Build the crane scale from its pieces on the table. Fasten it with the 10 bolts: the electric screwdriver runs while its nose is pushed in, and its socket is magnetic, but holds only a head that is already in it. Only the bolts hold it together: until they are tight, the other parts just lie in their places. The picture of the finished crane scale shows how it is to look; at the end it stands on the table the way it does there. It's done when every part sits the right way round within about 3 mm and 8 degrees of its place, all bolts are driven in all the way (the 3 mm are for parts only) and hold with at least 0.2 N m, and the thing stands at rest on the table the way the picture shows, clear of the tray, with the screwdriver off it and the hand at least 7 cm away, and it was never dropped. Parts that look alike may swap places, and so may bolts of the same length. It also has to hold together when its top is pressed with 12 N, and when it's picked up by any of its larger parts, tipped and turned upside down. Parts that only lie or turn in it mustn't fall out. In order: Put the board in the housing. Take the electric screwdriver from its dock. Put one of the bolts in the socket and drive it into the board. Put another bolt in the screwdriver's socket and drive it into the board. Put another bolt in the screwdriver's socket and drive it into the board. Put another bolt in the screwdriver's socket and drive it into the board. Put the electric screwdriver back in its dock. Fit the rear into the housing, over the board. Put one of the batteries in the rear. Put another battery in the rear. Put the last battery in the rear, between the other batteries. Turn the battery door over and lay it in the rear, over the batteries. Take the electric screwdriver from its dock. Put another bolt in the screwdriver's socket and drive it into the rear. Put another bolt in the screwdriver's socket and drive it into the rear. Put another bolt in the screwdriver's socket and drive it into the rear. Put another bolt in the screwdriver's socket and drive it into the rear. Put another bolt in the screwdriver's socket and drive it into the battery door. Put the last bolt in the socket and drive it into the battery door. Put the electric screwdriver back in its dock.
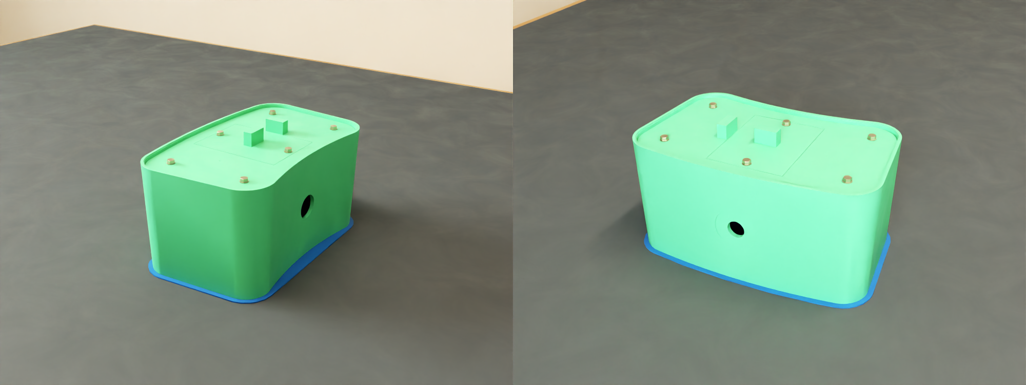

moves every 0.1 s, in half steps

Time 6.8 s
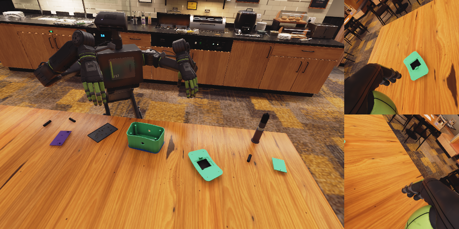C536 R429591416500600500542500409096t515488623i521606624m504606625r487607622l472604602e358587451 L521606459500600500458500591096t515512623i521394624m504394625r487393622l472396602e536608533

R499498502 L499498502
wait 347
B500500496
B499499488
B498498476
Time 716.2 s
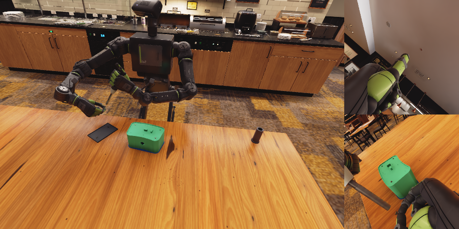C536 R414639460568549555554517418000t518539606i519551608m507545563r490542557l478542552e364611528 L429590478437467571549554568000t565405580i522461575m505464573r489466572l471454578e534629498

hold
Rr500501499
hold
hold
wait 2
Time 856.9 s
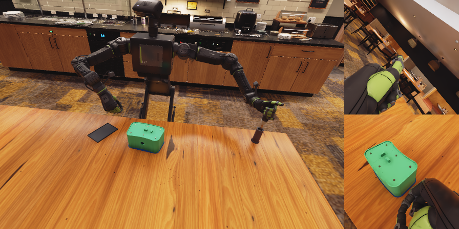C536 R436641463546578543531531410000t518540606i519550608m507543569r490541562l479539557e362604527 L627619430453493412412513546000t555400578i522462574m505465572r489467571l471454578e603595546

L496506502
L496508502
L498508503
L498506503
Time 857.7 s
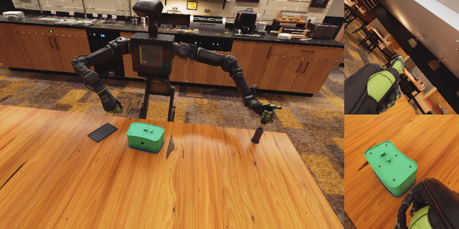C536 R436641463546578543531531410000t518540606i519550608m507543569r490541562l479539557e362604527 L626624431453493412412513546000t555400578i522462574m505465572r489467571l471454578e602598545

L496508502
L498508503
L498506503e496502491
L498506503
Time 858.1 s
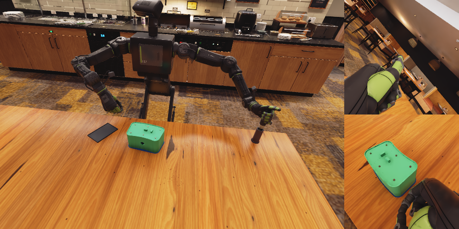C536 R436641463546578543531531410000t518540606i519550608m507543569r490541562l479539557e362604527 L626627431453493412412513546000t555400578i522462574m505465572r489467571l471454578e602599544

L497504501
L497510501
L498506503
L498506503
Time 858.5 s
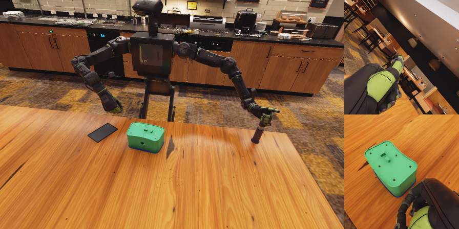C536 R436642463546578543531531410000t518540606i519550608m507543569r490541562l479539557e362604527 L626630431453493412412513546000t555400578i522462574m505465572r489467571l471454578e601601543

L499506502
L498506503
L498506503
L498506503i500499496
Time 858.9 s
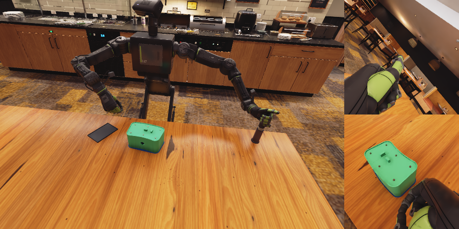C536 R436642463546578543531531410000t518540606i519550608m507543569r490541562l479539557e362603527 L626631430453492412412513546000t555400578i522462574m505465572r489467571l471454578e600603542

L498492503
hold
hold
hold
hold
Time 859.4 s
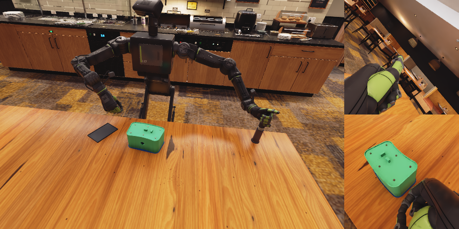C536 R436641463546578543531531410000t518540606i519550608m507543569r490541562l479539557e362603527 L626631431453493412412513546000t555400578i522462573m505465572r489467571l471454578e601602542

hold
L500496504500500500500i500499497m500498497r500498497l500500499
Lt502501500i500493509m500492511r500493510l500496504
Lt507503501i500477524m500474528r499474527l499488509
Lt508503501i501463528m500459535r498461529l498484510
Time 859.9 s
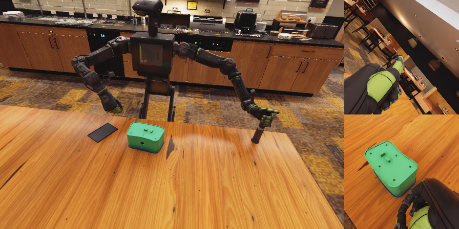C536 R436641463546578543531531410000t518540606i519550608m507543569r490541562l479539557e362603527 L626631431453492412412513546000t556401578i522458579m505462578r489464577l471451580e601602542

Lt507503501i501467520m500457526r498461523l498484508
Lt504502501i501478508m500477511r499478509l498491505
Li501491502m500488503r499490503l499493502
hold
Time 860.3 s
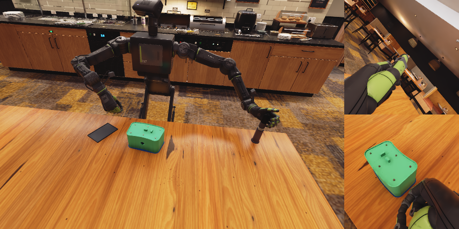C536 R436642463546578543531531410000t518540606i519550608m507543569r490541562l479539557e362604527 L626631431453493412412513546000t564404580i523422604m505419610r487423605l469434591e601602542

hold
hold
hold
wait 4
L508496507
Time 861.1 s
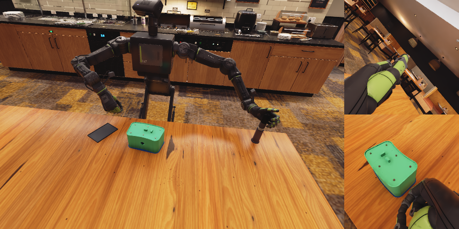C536 R436641463546578543531531410000t518540606i519550608m507543569r490541562l479539557e362603527 L626631431453493412412513546000t564404580i523420605m505416611r486421605l469431591e601602542

L526496515
L544496528
L556496543
L564498552
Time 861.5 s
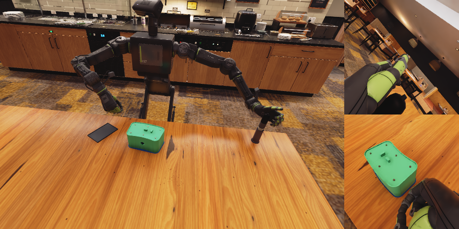C536 R436641463546578543531531410000t518540606i519550608m507543569r490541562l479539557e362603527 L635631436453493412412513546000t564404580i523420605m505416611r486421605l469431591e601602543

L562500556
L554500550
L541498541
L524496526
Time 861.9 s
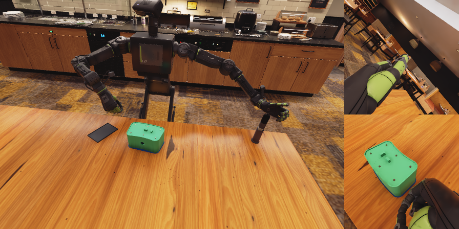C536 R436641463546578543531531410000t518540606i519550608m507543569r490541562l479539557e362604527 L648631447452493412412513546000t564404580i523420605m505416611r486421605l469431591e600605543

L509498512
hold
L496496502
hold
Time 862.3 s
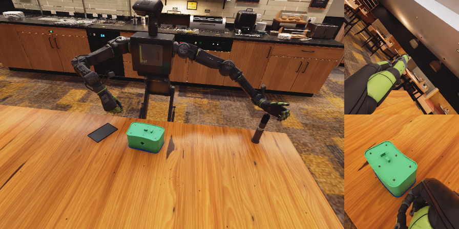C536 R436642463546578543531531410000t518540606i519550608m507543569r490541562l479539557e362604527 L649632448452493412412513546000t564404580i523420605m505416611r486421605l469431591e600605543

hold
hold
hold
R496480502
R489458503
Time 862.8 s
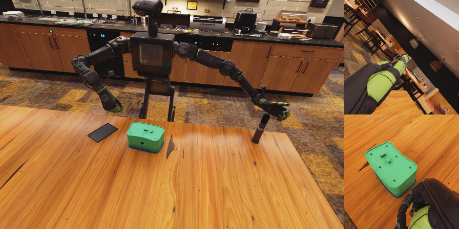C536 R436640463546578543531531410000t518540606i519550608m507543569r490541562l479539557e362603527 L649632448453493412412513546000t564404580i523420605m505416611r486421605l469431591e600605543

R463452508
R431462510
R421474511
R433480511
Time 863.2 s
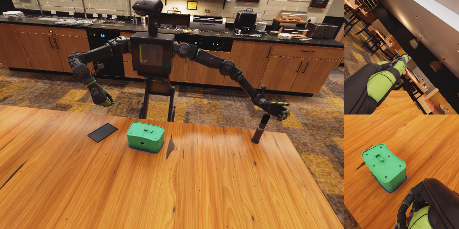C536 R422632465546578542531531410000t518540606i519550608m507543569r490541562l479539557e357600532 L649631448453493412412513546000t564404580i523420605m505416611r486421605l469431591e600605543

R458488508
hold
hold
hold
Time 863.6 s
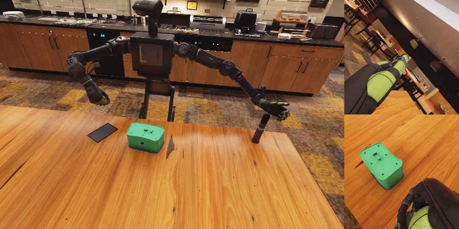C536 R419631465546578543531531410000t518540606i519550608m507543569r490541562l479539557e355599534 L649632448453493412412513546000t564404580i523420605m505416611r486421605l469431591e600605543

hold
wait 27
Rt499497502i499503501m500500501r500500501
Rt498486507i498517506m500500502r500500502l500500502
Rt497473510i496530508
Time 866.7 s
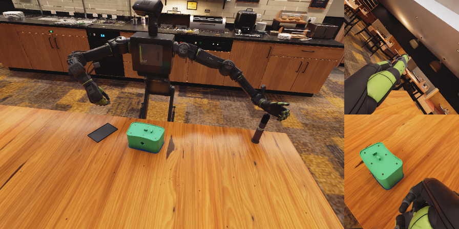C536 R419631465546578543531531410000t517536608i518555610m507543570r490540563l479539557e355599534 L649632448453493412412513546000t564404580i523420605m505416611r486421605l469431591e600605543

Rt496474507i497529506m500500502r500500502
Rt497483503m499500503r500500502l500500502
Rt499492500
Rt500497500m500500502
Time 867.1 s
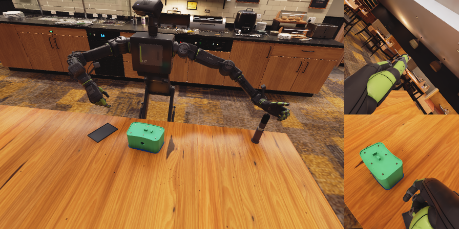C536 R419631465546578543531531410038t514510615i515584616m506543574r490540566l479539560e355599534 L649632448453493412412513546000t564404580i523420605m505416611r486421605l469431591e600605543

Rt501499500
hold
Rt501500500
hold
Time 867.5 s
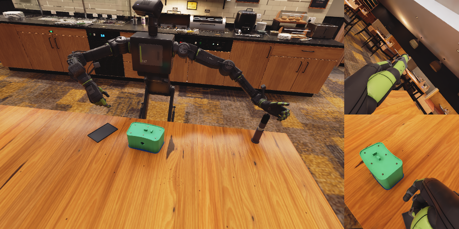C536 R419631465546578543531531410039t515510615i515584616m506543574r490540566l479539560e355599534 L649632448453493412412513546000t564404580i523420605m505416611r486421605l469431591e600605543

hold
hold
hold
hold
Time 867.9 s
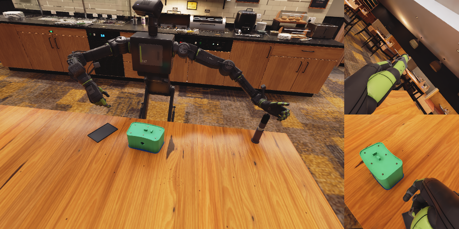C536 R419631465546578543531531410039t515509615i515584616m506543574r490540566l479539560e355599534 L649632448453493412412513546000t564404580i523420605m505416611r486421605l469431591e600605543

done
